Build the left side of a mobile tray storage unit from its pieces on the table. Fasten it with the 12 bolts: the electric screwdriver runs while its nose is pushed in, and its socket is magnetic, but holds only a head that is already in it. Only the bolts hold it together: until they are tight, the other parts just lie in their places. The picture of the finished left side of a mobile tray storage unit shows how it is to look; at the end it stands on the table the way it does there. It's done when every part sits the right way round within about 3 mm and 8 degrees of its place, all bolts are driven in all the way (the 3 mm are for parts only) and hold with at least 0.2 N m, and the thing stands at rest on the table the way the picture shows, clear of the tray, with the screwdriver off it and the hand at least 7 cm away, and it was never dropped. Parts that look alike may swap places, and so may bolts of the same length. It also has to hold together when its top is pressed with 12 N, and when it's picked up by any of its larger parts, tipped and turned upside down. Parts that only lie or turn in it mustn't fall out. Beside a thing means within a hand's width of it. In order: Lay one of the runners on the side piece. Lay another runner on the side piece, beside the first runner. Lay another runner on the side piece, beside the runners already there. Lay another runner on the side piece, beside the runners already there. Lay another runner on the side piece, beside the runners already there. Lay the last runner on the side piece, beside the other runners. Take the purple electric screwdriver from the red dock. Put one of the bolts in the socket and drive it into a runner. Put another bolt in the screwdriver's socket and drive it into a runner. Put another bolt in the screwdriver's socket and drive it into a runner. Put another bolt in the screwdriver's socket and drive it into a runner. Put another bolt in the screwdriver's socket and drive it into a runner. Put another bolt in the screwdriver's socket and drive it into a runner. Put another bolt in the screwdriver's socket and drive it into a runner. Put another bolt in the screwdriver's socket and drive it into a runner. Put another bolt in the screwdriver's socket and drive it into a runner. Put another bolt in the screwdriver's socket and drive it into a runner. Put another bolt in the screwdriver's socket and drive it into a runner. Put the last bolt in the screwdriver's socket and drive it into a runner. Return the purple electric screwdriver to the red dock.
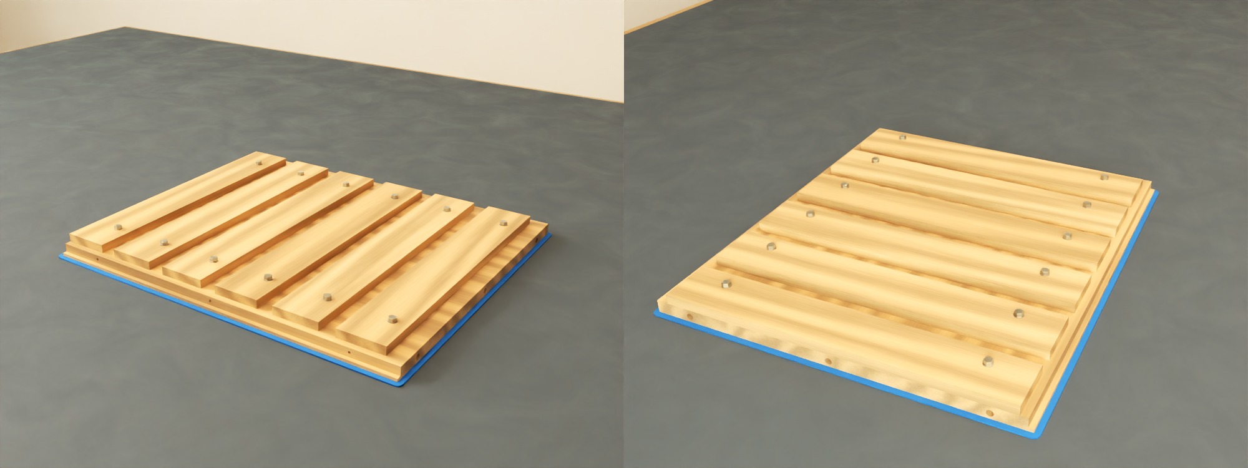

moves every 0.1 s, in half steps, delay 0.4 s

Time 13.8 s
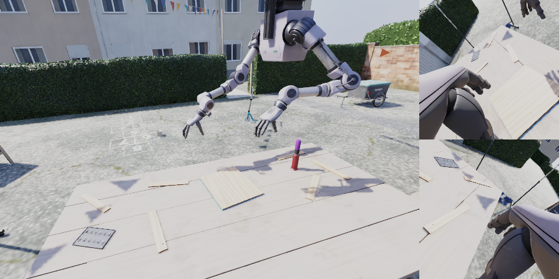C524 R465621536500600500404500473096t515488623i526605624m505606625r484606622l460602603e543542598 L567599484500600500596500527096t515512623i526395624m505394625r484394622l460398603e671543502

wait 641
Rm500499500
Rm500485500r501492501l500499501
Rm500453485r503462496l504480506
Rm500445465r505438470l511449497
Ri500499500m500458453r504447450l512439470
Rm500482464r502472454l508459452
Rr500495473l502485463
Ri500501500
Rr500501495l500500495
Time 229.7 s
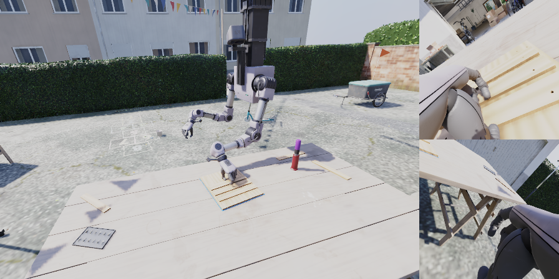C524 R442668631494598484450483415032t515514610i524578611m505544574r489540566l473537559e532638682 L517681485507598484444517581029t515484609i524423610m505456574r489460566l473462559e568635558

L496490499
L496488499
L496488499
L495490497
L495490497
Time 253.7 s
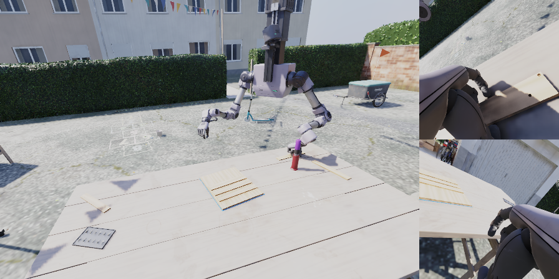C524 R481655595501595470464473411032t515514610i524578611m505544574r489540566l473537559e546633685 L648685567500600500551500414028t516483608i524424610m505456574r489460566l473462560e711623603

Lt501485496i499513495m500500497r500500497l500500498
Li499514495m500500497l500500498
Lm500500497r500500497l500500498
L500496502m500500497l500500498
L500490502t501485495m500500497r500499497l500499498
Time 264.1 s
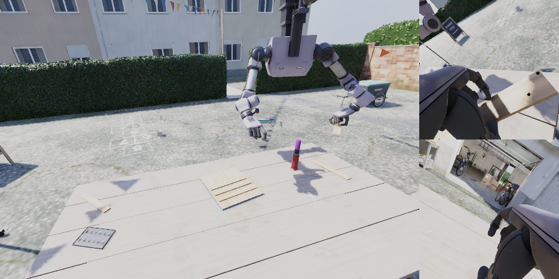C524 R557610480518596477522473406032t515514610i524578611m505544574r489540566l473537559e558588591 L710624555500600500591500459019t516476608i523430609m505455563r488457556l472460550e756564617

hold
hold
hold
hold
hold
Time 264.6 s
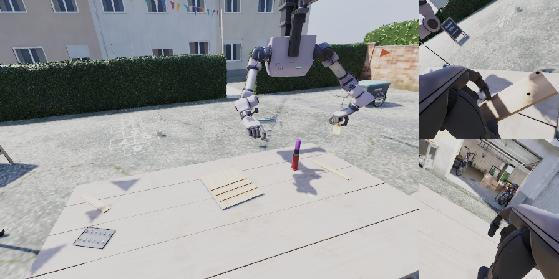C524 R557610481518595477522473406032t515514610i524578611m505544574r489540566l473537559e558588592 L709624555500600500591500459019t516476609i523430609m505455563r488457556l472460550e756564617

R500502500 L500502500
R500508500 L500508500e500508500
R500518500e500520500 L500518500t502485494e502518500
R500532500e500532500 L500530500e502530499
R500542500e500544500 L500542500e502542499
R500552500e500554500 L500552500e502552500
R500558500e500562500 L500558500e502560499
R500566500e500572500 L500566500e504568499
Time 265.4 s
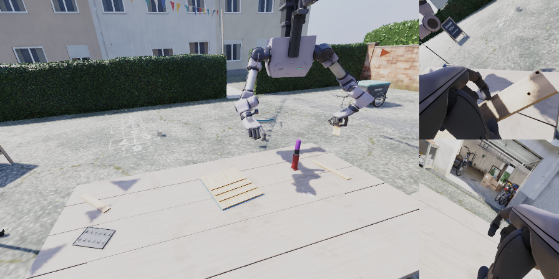C524 R557613481518595476522473406032t515514610i524578611m505544574r489540566l473537559e558591592 L710627555500600500591500459019t516476609i523430609m505455563r488457556l472460550e756568617

R500570500e499582498 L500572500e509574496
R500576500e497594497 L498576500e515580496
R500572500e495602495 L498574500e525580492
R500572500e493610494 L498572500e533582490
R500568500e489616493 L496568499e542580488
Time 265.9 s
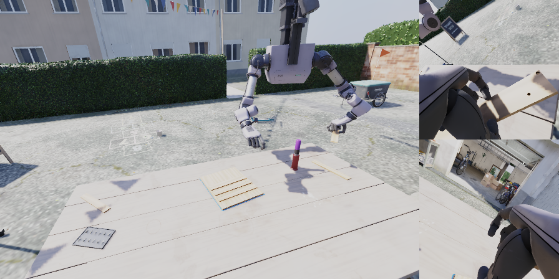C524 R557630481518595476522473406032t515514610i524578611m505544574r489540566l473537559e559604592 L710644555499600500591501459019t516476609i523430609m505455563r488457556l472460550e753584618

R500562500e488620491 L496564499e547580485
R500552500e488618491 L496556499e553574484
R500544500e486612490 L496546499e558564483
R500530500e486600490 L496532499e560552484
R500518498e486586488 L496522499e556540483
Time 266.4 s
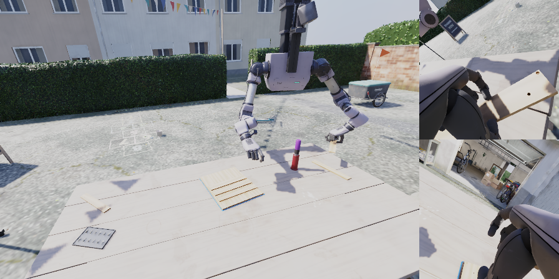C524 R557648481518595476522472406032t515514610i524578611m505544574r489540566l473537559e560617593 L710661555498600499592502460019t516476609i523430609m505455563r488457556l472460550e749600620

R500506498e488566489 Le549526485
Re490548491 Le540514487
hold
hold
hold
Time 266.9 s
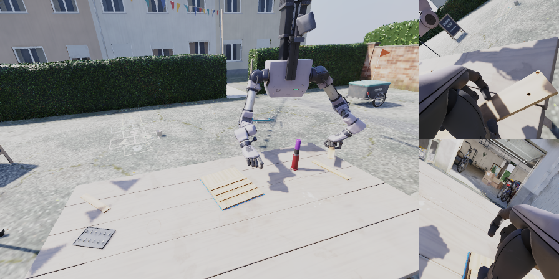C524 R557655481518595476522472406032t515514610i524578611m505544574r489540566l473537559e559629592 L710669555499600499591501459019t516476609i523430609m505455563r488457556l472460550e753609619

hold
R500502500 L500502500
hold
hold
hold
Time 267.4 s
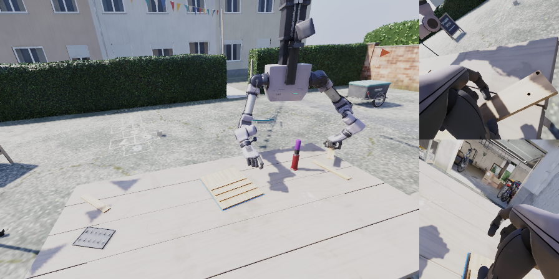C524 R557655481518595476522473406032t515514610i524578611m505544574r489540566l473537559e558632592 L709669555500600500591500459019t516476609i523430609m505455563r488457556l472460550e756609618

Rt500501499i500499499
R506498499501498496500 L494498492501494502500
R515496499500498490500 L486494482502488507500
R528494496502496484500 L474486465503478515500
R540492495501494478500 L461480449505468522500t502486494
R551488492503492472500 L448474436507458529500
